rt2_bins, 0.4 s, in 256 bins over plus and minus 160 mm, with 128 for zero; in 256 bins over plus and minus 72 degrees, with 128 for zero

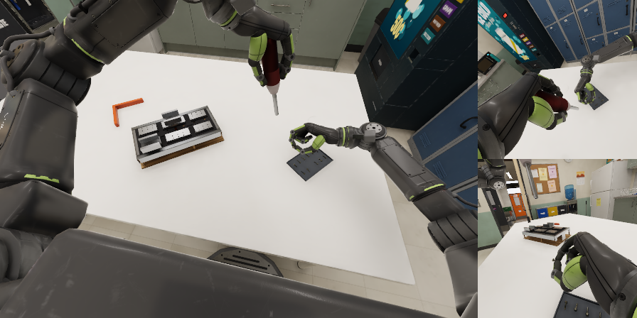R 480 -81 98, -46 67 -58, 59 72 37, 0, tips 18 41 105, 19 54 107, 7 45 63, -10 43 56, -22 42 51. L 469 20 342, 1 -19 -98, -63 76 -16, 27, tips 16 -25 124, 24 -68 125, 6 -67 124, -10 -43 56, -22 -42 51. Base. Head 12 56. Camera 93 14 564, 55 12 -83, 21 -98 0

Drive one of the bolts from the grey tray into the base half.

0 126 148 140 140 152 123 255 128 129 128 128 127 127 128 128 128 128 128 128 128 128 128 128 128 128 128 128 128 223 128 128 128 128 128 128 128 128 128 128 128 128 128 128 128 128 128 128 128 128
